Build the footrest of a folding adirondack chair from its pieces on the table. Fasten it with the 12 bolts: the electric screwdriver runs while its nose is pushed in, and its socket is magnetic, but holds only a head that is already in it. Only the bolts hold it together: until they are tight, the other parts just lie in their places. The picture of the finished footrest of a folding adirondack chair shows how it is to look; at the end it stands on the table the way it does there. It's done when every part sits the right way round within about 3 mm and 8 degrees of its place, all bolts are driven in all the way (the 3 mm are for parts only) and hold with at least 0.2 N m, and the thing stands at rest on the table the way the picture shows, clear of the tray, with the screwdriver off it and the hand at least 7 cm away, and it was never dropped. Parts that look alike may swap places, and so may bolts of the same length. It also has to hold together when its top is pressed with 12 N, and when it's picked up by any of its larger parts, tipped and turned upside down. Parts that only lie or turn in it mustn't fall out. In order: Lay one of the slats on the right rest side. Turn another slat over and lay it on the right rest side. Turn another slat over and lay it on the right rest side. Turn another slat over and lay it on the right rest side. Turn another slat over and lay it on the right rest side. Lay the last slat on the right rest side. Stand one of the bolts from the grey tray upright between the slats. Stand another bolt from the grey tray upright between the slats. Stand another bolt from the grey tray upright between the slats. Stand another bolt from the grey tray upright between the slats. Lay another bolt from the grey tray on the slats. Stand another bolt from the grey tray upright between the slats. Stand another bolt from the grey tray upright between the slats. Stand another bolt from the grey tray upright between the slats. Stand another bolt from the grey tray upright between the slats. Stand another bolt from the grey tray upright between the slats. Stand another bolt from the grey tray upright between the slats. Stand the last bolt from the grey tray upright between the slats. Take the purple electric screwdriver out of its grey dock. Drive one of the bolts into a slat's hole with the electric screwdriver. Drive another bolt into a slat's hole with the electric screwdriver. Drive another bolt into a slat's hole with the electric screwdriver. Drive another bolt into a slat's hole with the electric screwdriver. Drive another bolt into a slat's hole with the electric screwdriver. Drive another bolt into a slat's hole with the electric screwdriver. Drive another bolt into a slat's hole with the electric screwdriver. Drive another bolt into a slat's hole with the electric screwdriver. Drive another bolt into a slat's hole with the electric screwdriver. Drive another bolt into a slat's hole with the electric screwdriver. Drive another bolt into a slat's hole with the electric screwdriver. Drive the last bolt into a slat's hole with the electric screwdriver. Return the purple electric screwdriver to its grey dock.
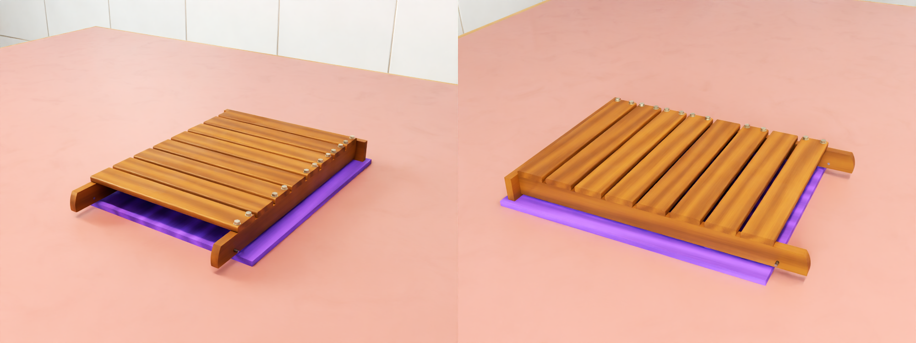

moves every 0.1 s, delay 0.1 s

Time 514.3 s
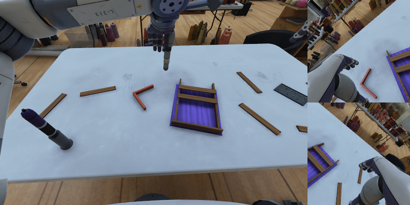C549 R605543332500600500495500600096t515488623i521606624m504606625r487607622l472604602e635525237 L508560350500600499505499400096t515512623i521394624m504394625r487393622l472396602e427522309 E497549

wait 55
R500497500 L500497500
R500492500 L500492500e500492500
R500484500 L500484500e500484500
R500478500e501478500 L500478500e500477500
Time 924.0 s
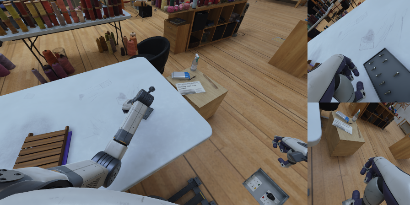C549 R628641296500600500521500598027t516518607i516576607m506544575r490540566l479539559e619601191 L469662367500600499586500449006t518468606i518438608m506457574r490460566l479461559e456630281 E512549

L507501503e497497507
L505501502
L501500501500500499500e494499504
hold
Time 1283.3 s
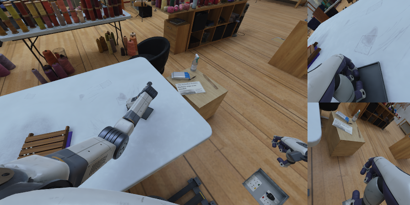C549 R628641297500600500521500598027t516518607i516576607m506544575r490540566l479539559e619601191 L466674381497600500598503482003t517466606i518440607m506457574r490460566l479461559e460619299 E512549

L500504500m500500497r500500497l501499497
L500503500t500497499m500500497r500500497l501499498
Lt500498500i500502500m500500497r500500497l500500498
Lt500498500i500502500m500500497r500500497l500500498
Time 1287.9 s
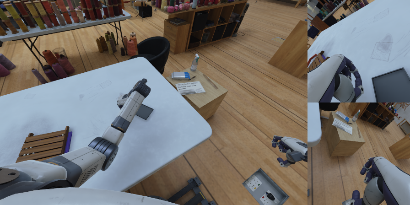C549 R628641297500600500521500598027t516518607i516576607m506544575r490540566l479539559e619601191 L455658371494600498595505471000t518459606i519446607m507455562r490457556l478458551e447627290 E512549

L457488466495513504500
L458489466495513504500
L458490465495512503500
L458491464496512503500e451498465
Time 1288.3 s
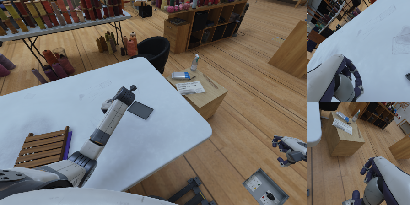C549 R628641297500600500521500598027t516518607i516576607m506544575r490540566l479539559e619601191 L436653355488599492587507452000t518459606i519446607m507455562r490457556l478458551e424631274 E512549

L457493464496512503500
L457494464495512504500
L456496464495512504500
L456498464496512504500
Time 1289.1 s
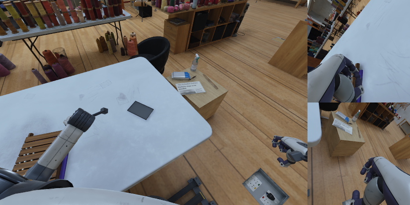C549 R628641297500600500521500598027t516518607i516576607m506544575r490540566l479539559e619601191 L401650326475596487566507425000t518459606i519446607m507455562r490457556l478458551e389617238 E512549

L458505464496513504500
L458507465496512504500
L458509465496512504500
L458511465496512503500e499467450
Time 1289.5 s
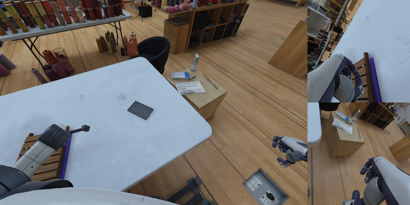C549 R628641297500600500521500598027t516518607i516576607m506544575r490540566l479539559e619601191 L384652312468594487552505415000t518459606i519446607m507455562r490457556l478458551e381602217 E512549

L458512465496512503500e513479449
L458512465496512503500e525491452
L460510465496512504500e530496457
L465508468497510504500e526497466
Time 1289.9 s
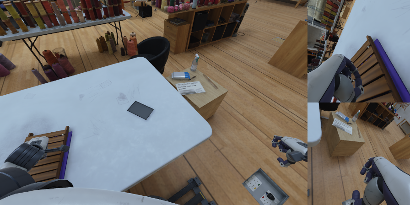C549 R628641297500600500521500598027t516518607i516576607m506544575r490540566l479539559e619601191 L369656300464592487538502408000t518459606i519446607m507455562r490457556l478458551e386596202 E512549

L472507474498508503500e518496476
L480505482498506502500e511497485
L486503489499504501500e508498492
L492502494e506501495
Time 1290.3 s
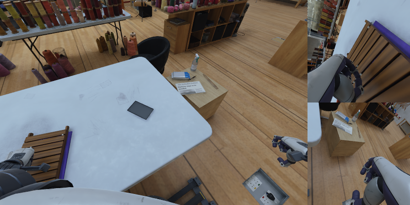C549 R628640297500600500521500598027t516518607i516576607m506544575r490540566l479539559e619601191 L357658289458590489526500403000t518459606i519446607m507455562r490457556l478458551e394594191 E512549

L496502496500501500500e506503497
L498502498499501500500
L499500499e503503500
hold
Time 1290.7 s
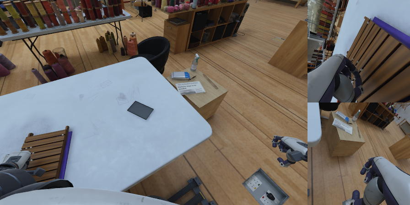C549 R628641297500600500521500598027t516518607i516576607m506544575r490540566l479539559e619601191 L355659288458590489525500403000t518459606i519446607m507455562r490457556l478458551e395595191 E512549

hold
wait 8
Lt500496498
hold
hold
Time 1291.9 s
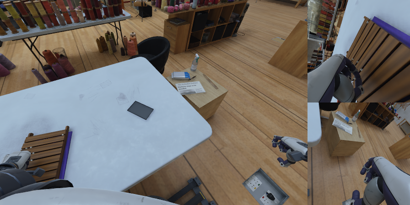C549 R628641297500600500521500598027t516518607i516576607m506544575r490540566l479539559e619601191 L355659288458590489525500403000t518459606i519446607m507455562r490457556l478458551e396596190 E512549

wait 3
L500501500
L500505500
L500510500e509511501
L500511500
L500510500e512514501
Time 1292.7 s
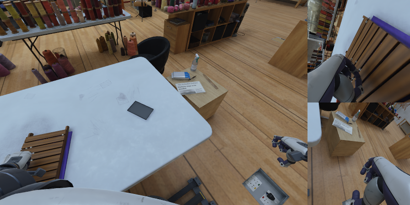C549 R628641297500600500521500598027t516518607i516576607m506544575r490540566l479539559e619601191 L355662288458590489525500403000t518459606i519446607m507455562r490457556l478458551e398599191 E512549

L500507500e511512501
L500505500
L500502500e506506500
Lt500497498i501504497
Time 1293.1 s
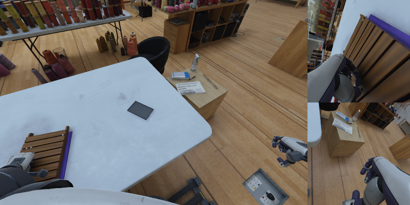C549 R628641297500600500521500598027t516518607i516576607m506544575r490540566l479539559e619601191 L355664288458590489524500403000t518459606i519447607m507455562r490457556l478458551e401603192 E512549

Lt500499499i500501499
Lt500501500i500499500
Lt500503500i500497500
Lt500506501i499494500
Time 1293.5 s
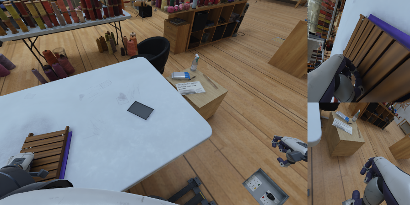C549 R628641297500600500521500598027t516518607i516576607m506544575r490540566l479539559e619601191 L355664288458590489525500403000t518460605i519446607m507455562r490457556l478458551e402603191 E512549

Lt500506501i499492501m500501505r500502504l501502503
Lt500506501i499493501m500502507r500501504l500501503
Lt500505501i500497501m500501508r500502507l501502506
Lt500504501i500499501m500500506l500501503
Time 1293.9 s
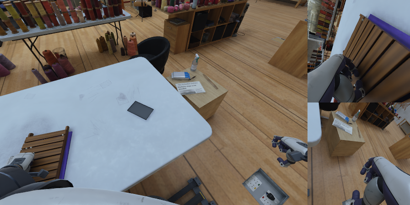C549 R628641297500600500521500598027t516518607i516576607m506544575r490540566l479539559e619601191 L355664288458590489525500403004t518466606i518438607m507457568r490459559l478459554e401603191 E512549

Lm500500505r500500503l500500503
Li499500501r500500502l500500502
Lr500500502
hold
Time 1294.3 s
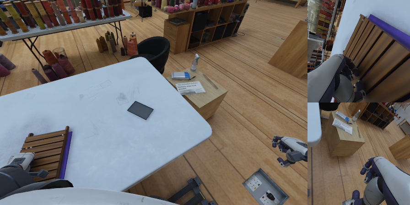C549 R628641297500600500521500598027t516518607i516576607m506544575r490540566l479539559e619601191 L355664288458590489524500403006t517468606i518438607m507457574r490459564l479460558e401603191 E512549

Lr500500501l500500501
Lr500500501
Lt500500501l500501501
Lt500499500
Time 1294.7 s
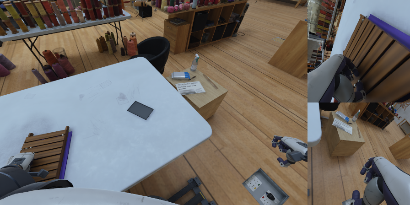C549 R628641297500600500521500598027t516518607i516576607m506544575r490540566l479539559e619601191 L355664288458590489524500403006t517468607i518438608m507457574r490460566l479460559e401603191 E512549

Li499500501
hold
hold
L499499500t500502500i499497501
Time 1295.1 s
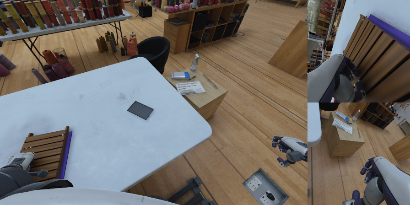C549 R628641297500600500521500598027t516518607i516576607m506544575r490540566l479539559e619601191 L355664288458590489524500403005t517468607i518439608m507457574r490460566l478461560e401603191 E512549

L499496500e503502499
L498491502t500501500e504505501
L497486506501500499500i500500499e504507503
L492485515501501496500t500499499i500503498e492505512
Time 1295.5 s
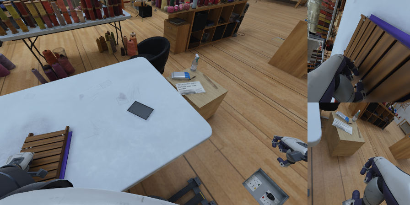C549 R628641297500600500521500598027t516518607i516576607m506544575r490540566l479539559e619601191 L355662288458590489525500403008t517469607i517436609m507457574r490460566l478461560e403604192 E512549

L485489528502501492500t501496499i501505498m500500498r500500498l501499498
L478493537503500488500t501495498i501506498m500500497r500500497l501500497
L474495538503500487500t501495498i501505498m500500497l501500497
L470494528503500486500t500497499m500500497r500500497l501500497
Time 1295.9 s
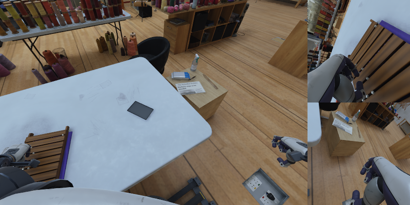C549 R628641297500600500521500598027t516518607i516576607m506544575r490540566l479539559e619601191 L350658298467594492524500403003t518466605i518440607m507457572r490460564l479461558e394604199 E512549

L467494513503500486500t500497499i500503499m500500497r500500497e477491522
L464494498504499486500t500497500m500500497l500500498e487496514
L465495487504500487500t500497499i500503500m500500497r500500497l500500498
L469495483503500489500t500497499m500500497l500500498
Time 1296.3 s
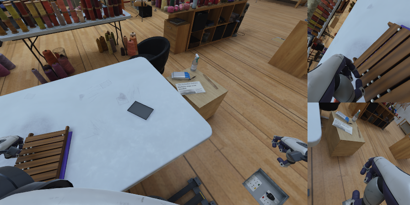C549 R628641297500600500521500598027t516518607i516576607m506544575r490540566l479539559e619601191 L336656304488599496524500403000t518461604i519445605m507457568r490460561l479461555e383600209 E512549

L475495485503500492500i500503500m500500497r500499497l500499498
L482497489502500494500t500497500m500500497
L488499491501500496500i500503500m500499498r500499498l500499499
L493499494t500497500r500499498l500499499
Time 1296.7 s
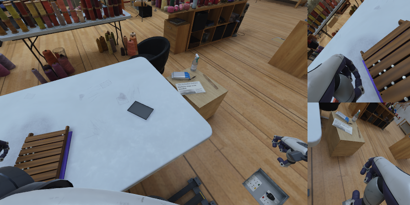C549 R628641297500600500521500598027t516518607i516576607m506544575r490540566l479539559e619601191 L328654299499600500524500403000t518459604i519447606m507457564r490459558l479460552e381598210 E512549

L496500496500500499500t500497499i500504499m500499499
L497500498t500496499m500499499r500499499l500499499
Li501504498r500498499
Li501504498
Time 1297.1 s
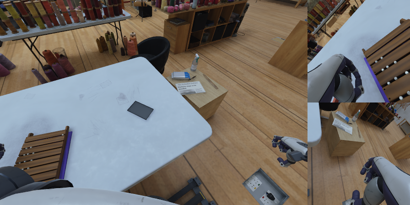C549 R628641297500600500521500598027t516518607i516576607m506544575r490540566l479539559e619601191 L326654297500600500524500403000t518459605i519447607m507455563r490458556l478459551e381597211 E512549

Lt501495498i501505498
hold
hold
Li501505497
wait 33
E498500
E486500
E466500
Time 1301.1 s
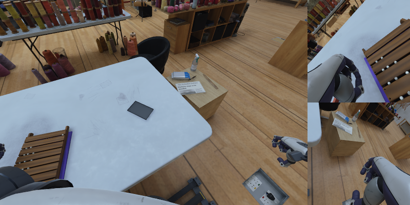C549 R628641297500600500521500598027t516518607i516576607m506544575r490540566l479539559e619601192 L326654296500600500524500403000t518459606i520448607m507455562r490457556l478458551e381597210 E512549

E451500
E454500
hold
hold
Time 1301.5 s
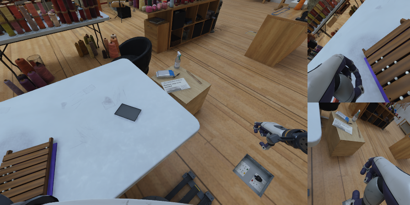C549 R614641319500600500503500600027t516518607i516576607m506544575r490540566l479539559e624601213 L317654265500600500541500409000t518459606i520448607m507455562r490457556l478458551e386597190 E502549

hold
hold
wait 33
Rt506503502m500500501
Rt529518503i502502499m499504510r500501505l500500501
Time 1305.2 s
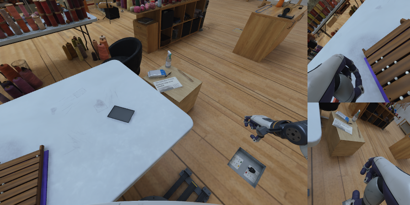C549 R611641322500600500500500600027t516518607i516576607m506544575r490540566l479539559e624601217 L316654259500600500543500410000t518459606i520448607m507455562r490457556l478458551e387597186 E500549

Rt547537496i503503498m498514520r498507515l498501507
Rt545554481i505504498m498527529r498518529l494511522
Rt521560470m499530524r498530532l491521526
Rt503542475i503502499r499528522l490526521
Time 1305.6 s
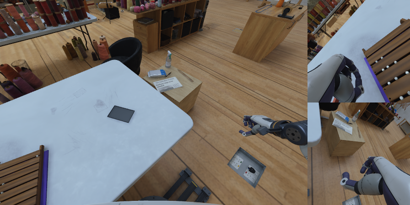C549 R611641322500600500500500600001t564552605i519579606m505557596r488547583l479541569e624601217 L316654259500600500543500410000t518459606i520448607m507455562r490457556l478458551e387597186 E500549

Rt496520486i502501500m501511505r499516508l493518509
Rt493508496m500509502r499509503l498508504
Ri501500500r499506502l499504502
Rm500504501l500502501
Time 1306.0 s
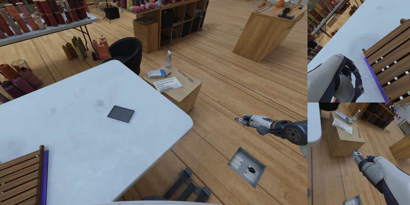C549 R611641322500600500500500600000t568593580i523581605m505580610r487574604l469566590e624601217 L316654259500600500543500410000t518459606i520448607m507455562r490457556l478458551e387597186 E500549

Rr500502500
hold
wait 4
R495499500500499502500 L504497503501500500500
R487498500499499505500 L510492508503501500500
